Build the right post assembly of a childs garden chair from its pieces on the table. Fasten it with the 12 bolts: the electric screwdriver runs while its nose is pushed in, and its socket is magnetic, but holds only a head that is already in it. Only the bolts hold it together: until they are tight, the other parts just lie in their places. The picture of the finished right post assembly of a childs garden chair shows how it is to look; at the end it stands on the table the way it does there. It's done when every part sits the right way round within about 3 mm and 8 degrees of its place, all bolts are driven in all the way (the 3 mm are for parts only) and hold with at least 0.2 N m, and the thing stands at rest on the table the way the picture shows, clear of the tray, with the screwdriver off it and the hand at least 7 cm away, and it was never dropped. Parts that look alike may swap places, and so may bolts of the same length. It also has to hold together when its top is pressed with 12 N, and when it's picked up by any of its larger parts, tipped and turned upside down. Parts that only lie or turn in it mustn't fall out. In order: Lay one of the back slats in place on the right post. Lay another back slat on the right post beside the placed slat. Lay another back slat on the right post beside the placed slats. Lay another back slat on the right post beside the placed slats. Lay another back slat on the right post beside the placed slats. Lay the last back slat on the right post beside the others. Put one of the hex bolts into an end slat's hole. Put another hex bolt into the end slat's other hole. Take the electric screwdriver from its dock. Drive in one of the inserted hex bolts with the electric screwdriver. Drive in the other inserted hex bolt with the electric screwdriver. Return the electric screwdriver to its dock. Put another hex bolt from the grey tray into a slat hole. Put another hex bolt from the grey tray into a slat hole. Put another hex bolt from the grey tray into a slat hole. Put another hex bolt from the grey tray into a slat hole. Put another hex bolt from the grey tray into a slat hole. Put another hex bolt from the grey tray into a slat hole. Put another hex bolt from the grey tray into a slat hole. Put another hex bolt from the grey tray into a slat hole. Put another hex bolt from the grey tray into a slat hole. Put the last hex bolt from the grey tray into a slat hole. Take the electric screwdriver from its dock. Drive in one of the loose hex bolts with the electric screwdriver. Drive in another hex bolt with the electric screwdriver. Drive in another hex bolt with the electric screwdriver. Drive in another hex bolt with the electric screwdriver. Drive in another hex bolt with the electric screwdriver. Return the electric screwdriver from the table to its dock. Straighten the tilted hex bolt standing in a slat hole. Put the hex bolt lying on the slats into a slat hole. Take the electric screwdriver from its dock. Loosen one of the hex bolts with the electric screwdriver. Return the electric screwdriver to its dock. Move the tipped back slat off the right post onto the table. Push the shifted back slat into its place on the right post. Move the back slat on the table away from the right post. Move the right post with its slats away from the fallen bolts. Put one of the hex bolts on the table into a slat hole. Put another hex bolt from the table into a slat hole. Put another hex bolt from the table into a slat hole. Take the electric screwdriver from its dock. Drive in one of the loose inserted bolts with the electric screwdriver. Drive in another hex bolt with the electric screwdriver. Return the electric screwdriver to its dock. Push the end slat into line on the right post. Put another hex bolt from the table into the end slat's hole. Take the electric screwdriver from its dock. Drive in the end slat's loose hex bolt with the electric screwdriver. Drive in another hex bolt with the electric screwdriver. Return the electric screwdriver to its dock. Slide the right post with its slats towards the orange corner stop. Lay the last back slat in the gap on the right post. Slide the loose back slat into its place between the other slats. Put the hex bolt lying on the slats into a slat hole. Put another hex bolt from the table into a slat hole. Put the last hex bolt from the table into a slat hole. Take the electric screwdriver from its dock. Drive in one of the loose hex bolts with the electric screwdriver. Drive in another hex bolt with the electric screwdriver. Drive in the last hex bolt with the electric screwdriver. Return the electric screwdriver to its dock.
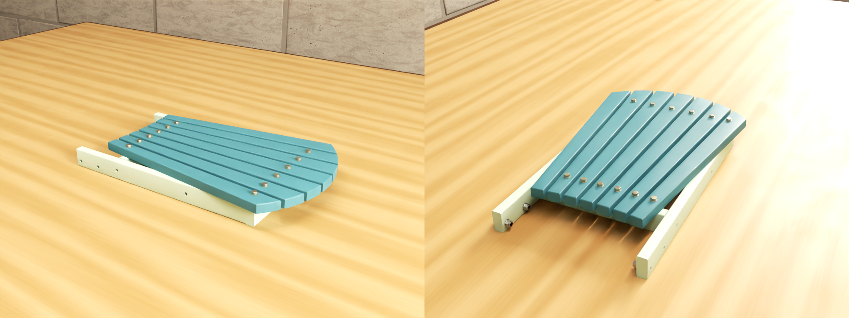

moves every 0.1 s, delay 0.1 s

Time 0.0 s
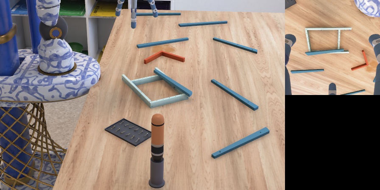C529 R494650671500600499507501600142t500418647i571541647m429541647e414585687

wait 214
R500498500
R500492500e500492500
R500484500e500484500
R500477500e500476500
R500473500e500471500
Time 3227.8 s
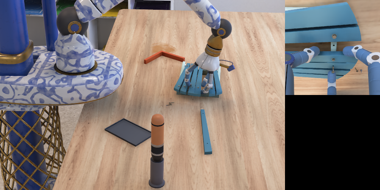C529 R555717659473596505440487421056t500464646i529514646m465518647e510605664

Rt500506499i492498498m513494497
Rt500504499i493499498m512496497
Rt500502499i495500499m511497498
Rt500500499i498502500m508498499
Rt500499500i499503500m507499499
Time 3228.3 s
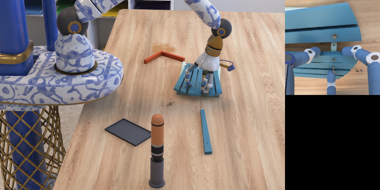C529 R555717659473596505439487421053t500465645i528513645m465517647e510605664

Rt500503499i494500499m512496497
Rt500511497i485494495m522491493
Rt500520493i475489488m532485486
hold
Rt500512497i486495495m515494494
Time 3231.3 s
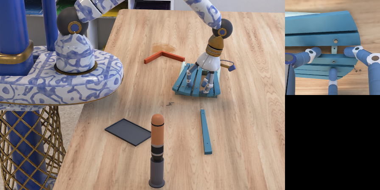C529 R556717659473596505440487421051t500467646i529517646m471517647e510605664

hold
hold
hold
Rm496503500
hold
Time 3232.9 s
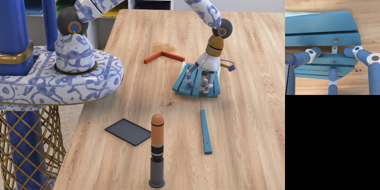C529 R556717659473596505440487421051t500467646i529517646m472518646e510605664

hold
Rm496502501
hold
Rm496501501
Rm495501501
Rm495500501
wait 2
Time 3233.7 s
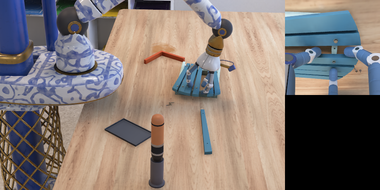C529 R556717659473596505440487421051t500467646i529517646m472518646e510605664

Rm495500501
hold
hold
hold
Rm497503501
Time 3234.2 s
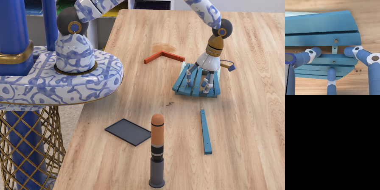C529 R556717659473596505440487421051t500467646i529517646m470515647e510605664

Rm497504501
hold
hold
Rm498505501
hold
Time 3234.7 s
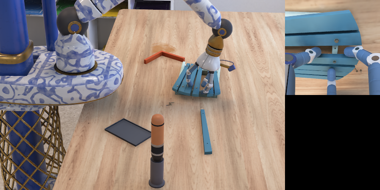C529 R556717659473596505440487421051t500467646i529517646m470515647e510605664

hold
Rt500499500m498505501
R499499500m498505501
R499498500
R499496500
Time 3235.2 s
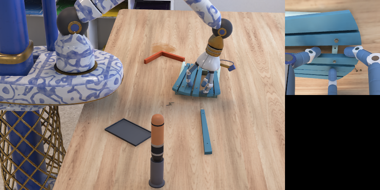C529 R556716659473596505440487421052t500466646i529517646m471518647e510605664

R500494500
R500493500m497502500
R500494500m499500499
R500494500m501497499
R500494500m502497499
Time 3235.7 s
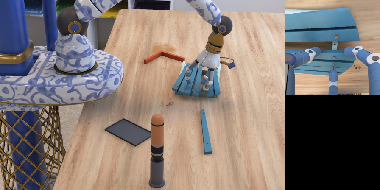C529 R555714659473596505440487421054t500466646i529517646m469520647e509603664

R500494500
R500494500
R500494500
R500494500
R500494499m500499500
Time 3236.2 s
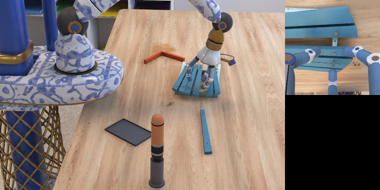C529 R556710659473596505440487421052t500466646i529517646m470518646e508601664

R500493499
R500493500
R500494500
R500496500
hold
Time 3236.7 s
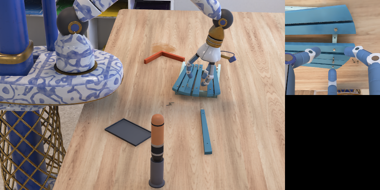C529 R556707659473596505440487421052t500466646i529517646m470517646e507600664

hold
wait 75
R498500501501495498500t500494500i505503500m495503500
R495500504503484496500t500489500i510506500m491506500
R493500506505475494500t500496500i504503500m496502500
R493499507506471493500t500494500i506503500m494503500
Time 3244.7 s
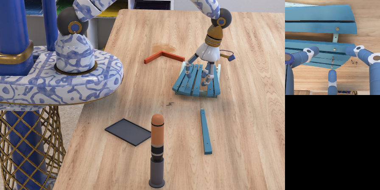C529 R554707660476597504451492413066t500459646i535520647m465520646e505597663

R493499506506470493500
R493499506505470494500t500491500i508505500m492505500
R493500506504470494500t500487500i511507500m489507500
R493500506503470494500t500484500i514509500m486509500
R493500507503471494500t500483500i516509500m485509500
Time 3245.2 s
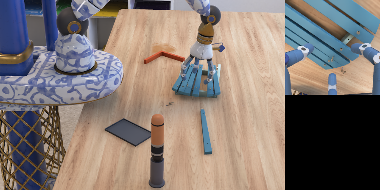C529 R551708663485599503503504400089t500447646i545526647m455526647e500590661

R493500507503471494500t500484500i516509500m485509500
R493500506502470494500t500489500m489506500
R493500506501470494500t500493500
R493502505500470494500
R495505504500470494500t500499500
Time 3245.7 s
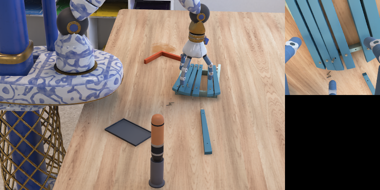C529 R547708666495600501555504417130t500427647i563536647m437536647e495585658

R497506503500476496500
R498503501500487498500t500501500
hold
hold
hold
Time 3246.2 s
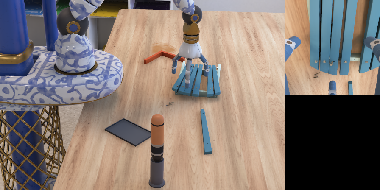C529 R546710667500600501576501435130t500427647i563537647m437536647e495584657

hold
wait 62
R502500498501496502500t500505500i497498500m504498500
R505499495501491505500i496497500
R506498492502487507500t500510500i492495500m508495500
R506498492503485507500t500503500i499500500m501499500
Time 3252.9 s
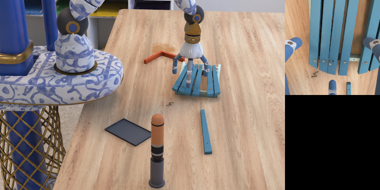C529 R547709666497600501580504440123t500431647i560535647m440535647e496586656

R507499492503485507500t500506501i491495501m510494501
R507499492503485507500t500514501i479488500m522487500
R507499492504485506500t500517500i475486499m525486499
R506499492504485506500t500524498i471483495m529483495
R506500492504486506500t500525495i473484491m526485491
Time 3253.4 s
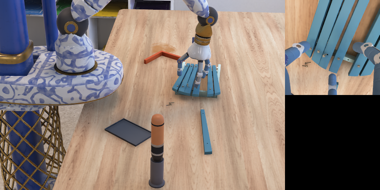C529 R551709662483599504592517464080t500447648i540523647m461523647e502591649

R507502492505487506500t500493500i514508501m486508501
R505505493504490505500t500484501
R502508496
R501507499i509505500
R500503500
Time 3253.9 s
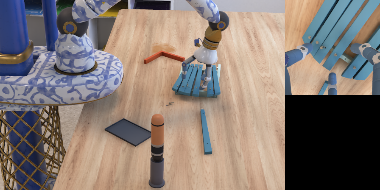C529 R553711659474596505595527484086t500448647i544526647m456525647e508598645

hold
hold
hold
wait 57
R500501500
R500503499
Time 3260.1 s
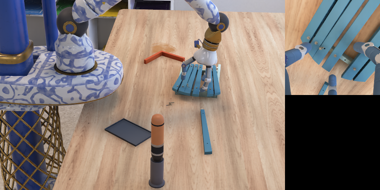C529 R553711659474596505595527483089t500447646i545526647m454526647e508598645

R500504499
R500505499
R500506500
R500506500
R500505500
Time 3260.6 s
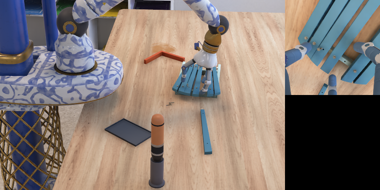C529 R553714659474596505595527483089t500447646i545526647m454526647e509600645

R500504500
R500503501
R500503501
R500503500
R500503499
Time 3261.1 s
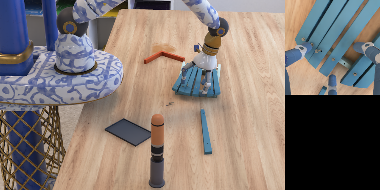C529 R553716659474596505595527483089t500447646i545526647m454526647e510601645

R500502499
R499502500
R499502500
R500502500
hold
